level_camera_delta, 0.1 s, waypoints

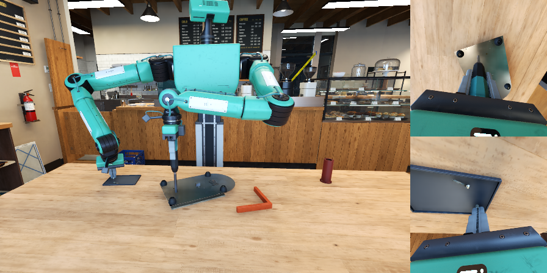R -451 413 887, -18 89 43, -92 0 -39, 2. L -120 247 705, 0 100 1, 7 -1 100, 28. Base. Camera 431, 0 24 97, 100 1 0

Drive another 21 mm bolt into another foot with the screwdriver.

R500501500501500500499 L501503500499500500472 B500500500
